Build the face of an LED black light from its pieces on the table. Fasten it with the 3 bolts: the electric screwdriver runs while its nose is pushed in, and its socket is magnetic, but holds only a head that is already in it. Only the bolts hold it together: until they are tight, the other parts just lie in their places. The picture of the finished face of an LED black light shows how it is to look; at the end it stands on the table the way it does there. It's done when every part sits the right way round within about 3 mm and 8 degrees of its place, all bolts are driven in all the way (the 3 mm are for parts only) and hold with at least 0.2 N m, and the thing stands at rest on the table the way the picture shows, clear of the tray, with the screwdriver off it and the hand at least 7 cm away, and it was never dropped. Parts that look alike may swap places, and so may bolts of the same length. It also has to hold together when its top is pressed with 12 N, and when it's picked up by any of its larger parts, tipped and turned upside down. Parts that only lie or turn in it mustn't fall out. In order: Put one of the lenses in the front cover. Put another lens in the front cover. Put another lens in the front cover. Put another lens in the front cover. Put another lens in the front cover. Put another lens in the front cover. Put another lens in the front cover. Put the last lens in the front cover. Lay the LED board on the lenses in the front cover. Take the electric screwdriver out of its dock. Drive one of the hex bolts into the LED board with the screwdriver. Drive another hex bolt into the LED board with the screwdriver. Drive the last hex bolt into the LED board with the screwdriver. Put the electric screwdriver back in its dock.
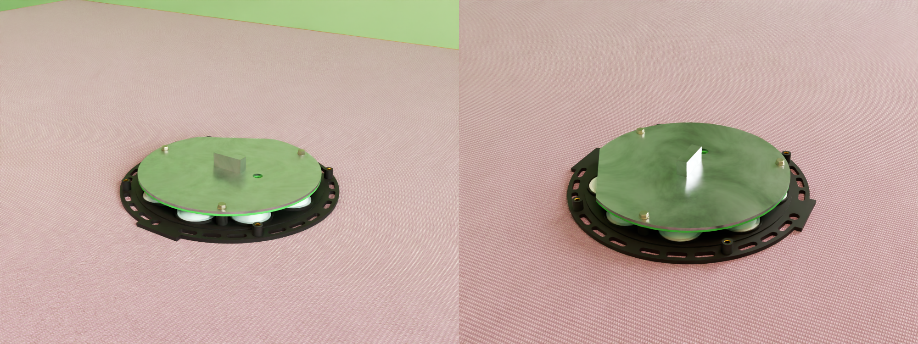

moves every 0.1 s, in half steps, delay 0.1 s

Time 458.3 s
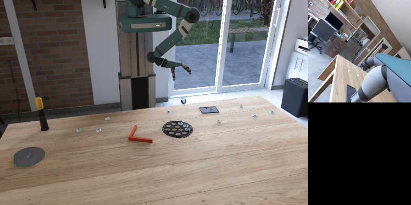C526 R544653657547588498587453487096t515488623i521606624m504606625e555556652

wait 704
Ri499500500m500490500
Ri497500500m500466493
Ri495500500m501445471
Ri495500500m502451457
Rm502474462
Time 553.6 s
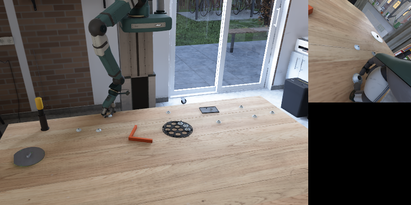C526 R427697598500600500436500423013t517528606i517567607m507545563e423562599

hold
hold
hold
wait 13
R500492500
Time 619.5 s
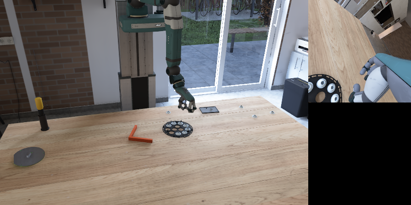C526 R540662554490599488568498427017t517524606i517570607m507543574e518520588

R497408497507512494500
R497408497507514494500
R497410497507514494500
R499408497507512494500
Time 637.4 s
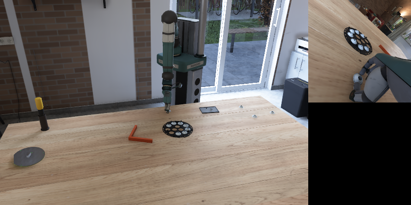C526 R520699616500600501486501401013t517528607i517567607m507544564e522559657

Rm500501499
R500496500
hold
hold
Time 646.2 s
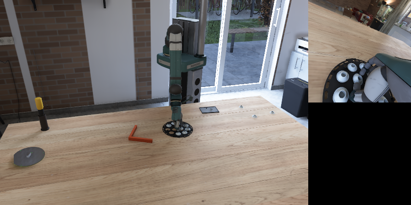C526 R536701563524597491466500406014t517527606i517567607m507545563e530578645

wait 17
Ri501494497
hold
hold
hold
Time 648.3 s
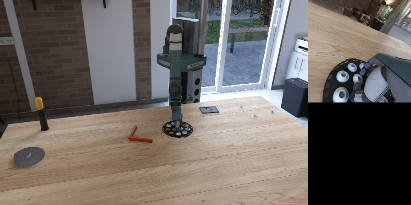C526 R536701563524597491466500406014t517527606i517567607m507545563e530578645

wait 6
Ri501495498
Rt500503499i500497499
Rt500499500i500501500
Rt500498500i500502500
hold
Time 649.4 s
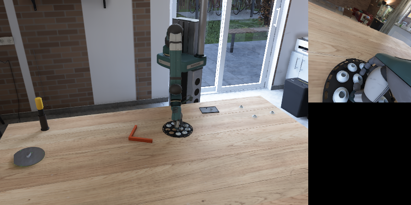C526 R536701563524597491466500406015t517526606i517567607m507545563e530578645

Rt500498500m500499503
Rm500499506
R500486500m500500507
R500466500t500499500i500502500m500500506
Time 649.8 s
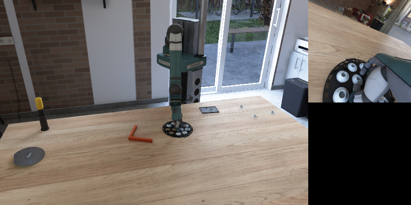C526 R536700563524597491466500406017t517524606i517569607m507544568e530578646

R513448501500498500500t500496500i499505500m500500505
R529434499499492502500m500499504
R557444498500486504500
R585466499502478505500
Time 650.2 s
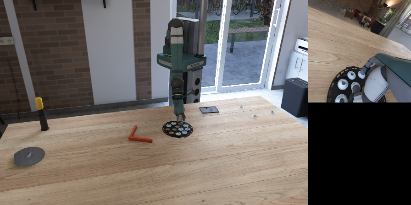C526 R542688563524597492471499404023t517521606i517573607m507543573e533569650

R603486498501474507500
R608496500500472506500
R611500505500474506500
R613500511500474504500
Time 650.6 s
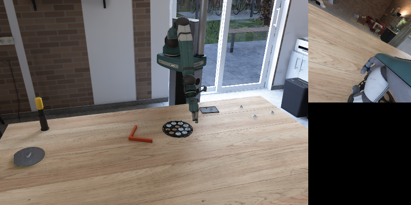C526 R561687563520598496489499401023t517521606i516574607m507543574e541569650

R613502515501472507500
R613502519500472506500
R612500523500474506500
R609498529500474506500
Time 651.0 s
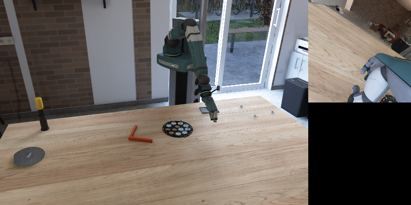C526 R588687567515599501512499401023t517521606i516574607m507543574e555571652

R609496531498474506500
R607498530498474506500
R604500535500474506500
R606500542500474506500
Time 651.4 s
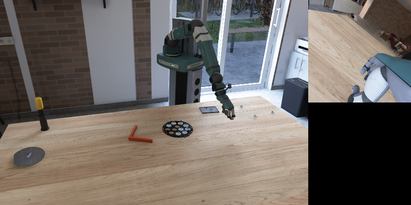C526 R608687573510599502529499404023t517521606i516574607m507543574e563573654

R605498549498474506500
R604496552498474506500
R601496553498474506500
R600498557498474506500
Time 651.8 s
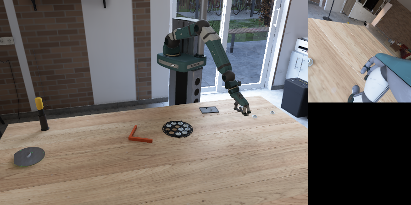C526 R632686584505600503550500413023t517521606i516574607m507543574e575575660

R595502562498474506500
R593506563497474503500
R579524555497478503500
R559550545498484504500
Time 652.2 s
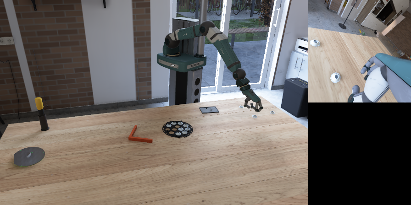C526 R649688595501600501564500423023t517521606i516574607m507543574e582577664

R537560531499490502500
R515550515
R503532508
hold
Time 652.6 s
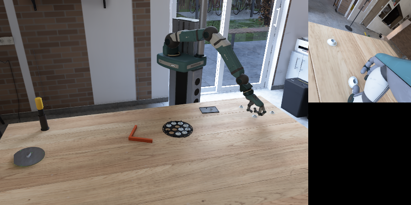C526 R655699600500600501569501428023t517521606i516574607m507543574e588587665

hold
hold
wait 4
R500502500
R500512500
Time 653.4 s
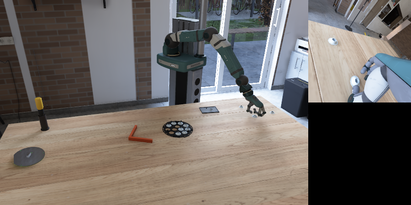C526 R656700601500600501569501427023t517521606i516574607m507543574e588587665

R500520500
R498520499
R498514499
R500506500i500500501
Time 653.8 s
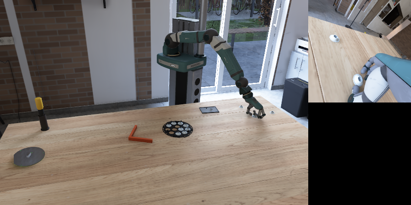C526 R656703600500600501569500427023t517521606i517573607m507543574e589590665

R500506500
hold
Rt500503499i500498500
Rt500506499i500496499m500500497
Rt500507499i501495499
Rm500500497
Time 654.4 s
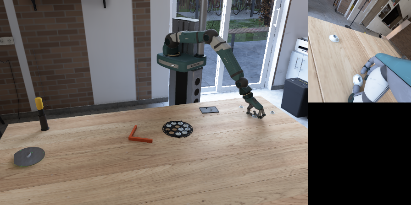C526 R656703600500600500569500427018t517524605i517570606m507543572e589590665

Rt500504500i500497500m500500497
R500502500i500498500m500500497
R500500500t500503500i500497500m500500497
R500496500t501504500m500500497
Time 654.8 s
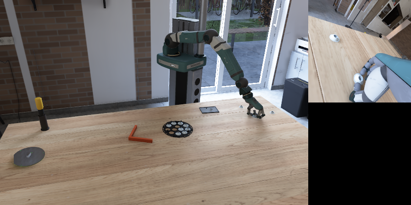C526 R656703600500600501569501427014t517527605i517568606m507543568e589590665

R500492500t501505499i501496499m500500497
R500486500i501495499m500500497
R500480500
R500478500t500505498m500501498
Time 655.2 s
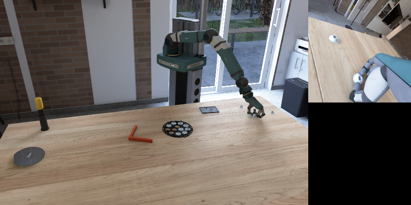C526 R656702600500600501569501427013t517528606i518568607m507543565e589589665

R499480502
R499482502m500501499
R500488500m500501499
hold
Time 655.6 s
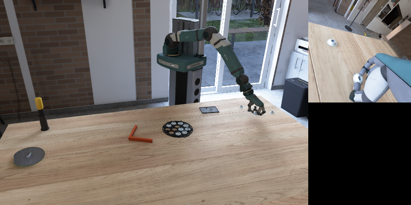C526 R656698600500600501569500427013t517528606i518568607m507544563e588585666

hold
Ri501494498
hold
hold
Rt500506498
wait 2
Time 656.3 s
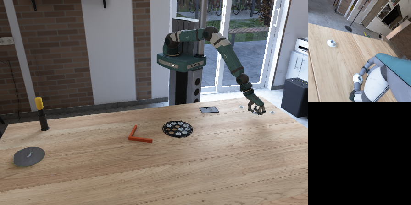C526 R656697600500600501569501427014t517527606i518567607m507545562e588585666

hold
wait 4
R500496500
R496480498
R490462494
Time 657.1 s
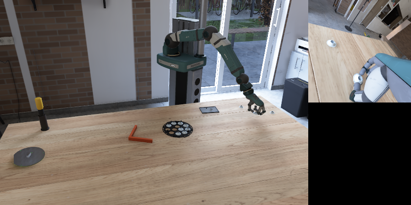C526 R656697600500600501569501427014t517527606i518567607m507545562e588585666

R473450478497502501500
R454450461497504503500
R435468449497506503500
R419486440496508505500
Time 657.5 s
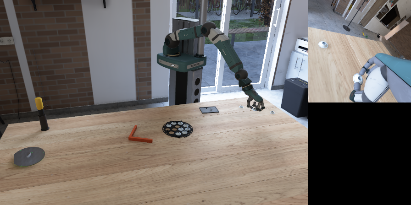C526 R650688595499600499568500426014t517528606i518567607m507545562e584578665

R411498439494508504500
R407500443494508504500
R405500447495508507500
R402500450495508507500
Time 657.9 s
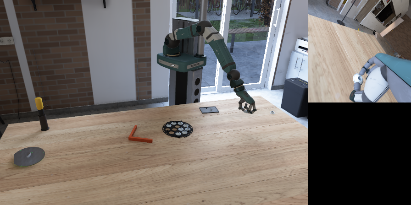C526 R629686582495600495562499422014t517528606i518567607m507545562e573575659

R398500453493508506500
R395500456493508506500
R394500458495510507500
R393502461495510507500
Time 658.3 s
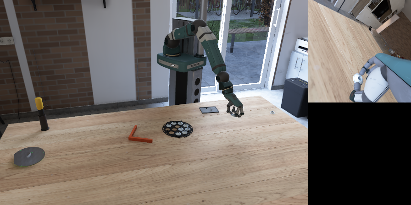C526 R610686573491599491558498419014t517528606i518567607m507545562e566573656

R393502466495508507500
R392500468495508507500
R391500469495508507500
R389500475497508507500
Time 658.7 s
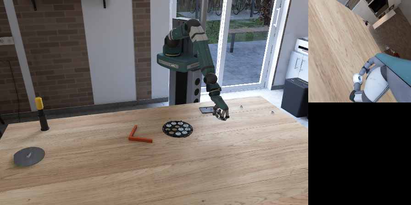C526 R585686564485598488552497415014t517528606i518567607m507545562e554572652

R389500481497510507500
R387500485497510507500
R387500489496508509500
R386500491496508509500
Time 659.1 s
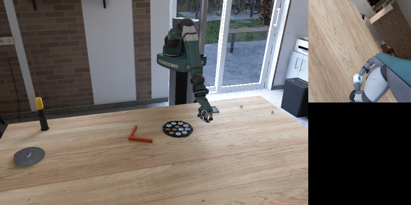C526 R561686561479597487546498411014t517528606i518567607m507545562e544570650

R387496496497510507500
R386496504497510507500
R385494506498510510500
R388500507498508510500
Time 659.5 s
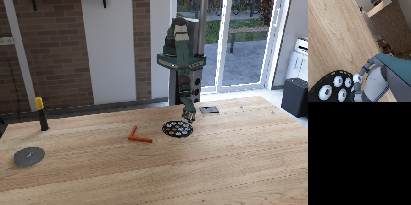C526 R537686560473595486540498408014t517528606i518567607m507545562e533568650

R400520510499508508500
R417542513500508506500
R446550510
R474546504499502502500
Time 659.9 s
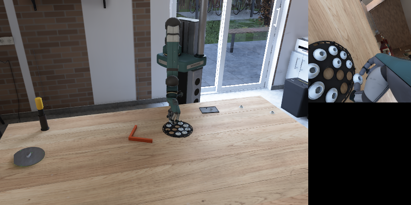C526 R519690562468594487535500406014t517528606i518567607m507545562e526570649

R492538503499500502500
R497528501
R499514502
hold
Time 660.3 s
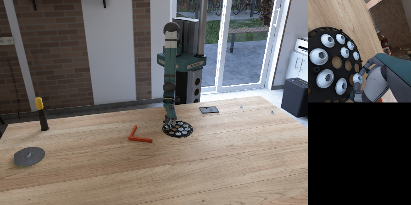C526 R516699563466593487535500406014t517528606i518567607m507545562e525577646

hold
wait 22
R500502500
R502506501
R504506502
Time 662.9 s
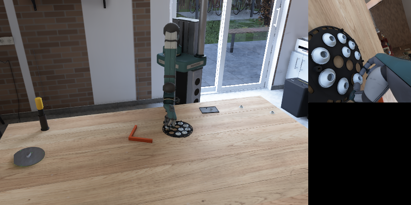C526 R516699563466593487535500406014t517528606i518567607m507545562e525577646

R504504502
R503504503
R501504503
R502504501500500500500
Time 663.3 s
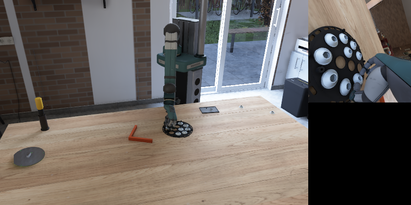C526 R517700563467593487535500406014t517528606i518567607m507545562e525578646

hold
hold
hold
hold
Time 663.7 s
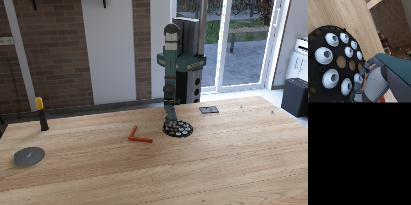C526 R517701563467593487535500406014t517528606i518567607m507545562e525578646

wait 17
Ri501494497
hold
hold
Rt501505498
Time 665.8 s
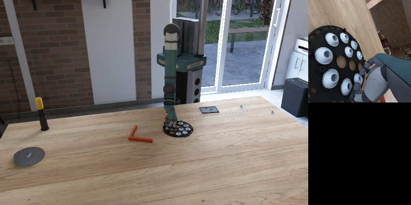C526 R517701563467593487535500406014t517527606i518567607m507545562e525578646

hold
hold
hold
hold
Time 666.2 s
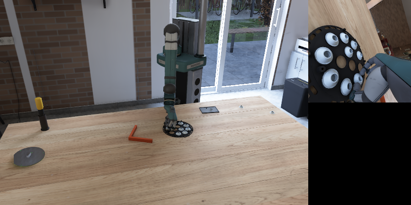C526 R517701563467593487535500406014t517527606i518567607m507545562e525578646

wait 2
Rt500503499i500497499
Rt499500500i500499500
Rt500498500i500502500
hold
Rt500498500m500500501
Rm500499505
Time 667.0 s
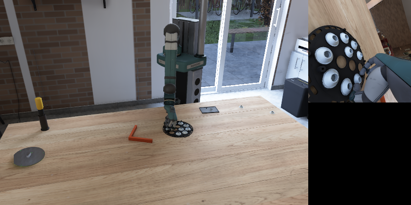C526 R517701563467593487535500406016t517526606i518568607m507545562e525578646

R500486500t500499500m500499506
R499466502m500500506
R510448502t500495500i499505501m500500506
R528436501501498498500t500496500m500499505
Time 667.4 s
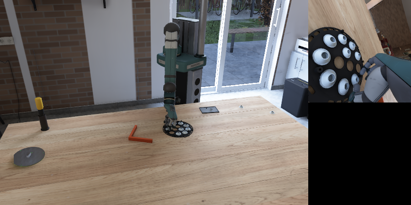C526 R517696564467593487535499406017t517524606i518569607m507544569e526573648

R556446502502494496500m500499504
R583470504500492494500
R599492511501490492500
R605500514503490493500
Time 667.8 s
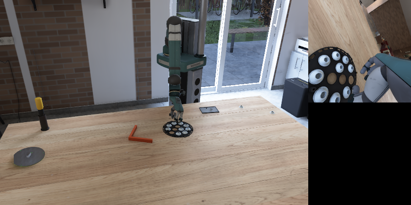C526 R531687564470594486539498408023t517521606i517574608m507543574e533567651

R607502519503490493500
R607500523503490493500
R608498528503490493500
R605498533503490493500
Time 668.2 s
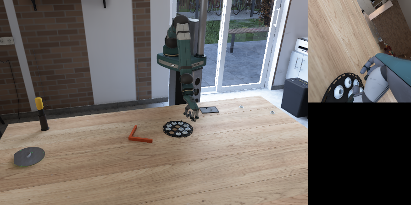C526 R554687569477596486546498411023t517521606i517574608m507543574e543565653

R604500537503490493500
R604500537503490493500
R603500539503490493500
R601500545505490493500
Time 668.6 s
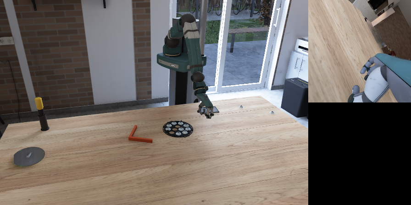C526 R576687576483598486553497415023t517521606i517574608m507543574e553564656

R598500550505490493500
R598502552505490493500
R597500554505490493500
R595500557505488493500
